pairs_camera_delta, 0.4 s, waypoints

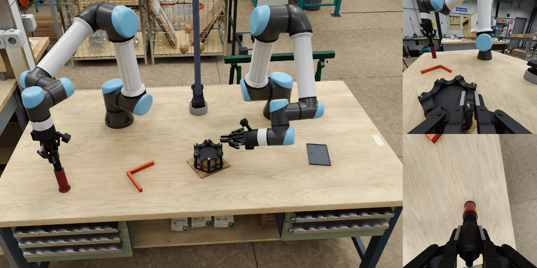R -585 86 1505, 2 79 61, -18 60 -78, 28. L 109 21 1683, -93 4 37, 28 -59 76, 13. Camera 1168, -1 -79 -61

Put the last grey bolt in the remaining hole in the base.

R: position x=+0 y=+0 z=+0 rotation rx=+0.0 ry=-0.2 rz=+0.3 grip=-14 | L: position x=+70 y=-30 z=-11 rotation rx=+12.9 ry=+5.1 rz=-17.5
